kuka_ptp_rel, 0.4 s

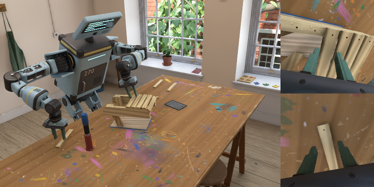R joints 127 94 -126 111 -100 68 81, 338 -520 48, -1 0 -100, -88 -48 1, 46. L joints 116 2 -92 81 77 -92 14, 527 -43 188, 24 11 -97, 88 40 26, 35. Torso joints 420. Base. Camera 1550 -1178 868, -59 70 -40, 78 62 -6

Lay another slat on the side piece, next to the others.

R: PTP_REL {A1 -3.61, A2 -2.58, A3 -2.48, A4 -1.30, A5 -1.35, A6 -6.11, A7 1.68}
R: GRIP(44.3)
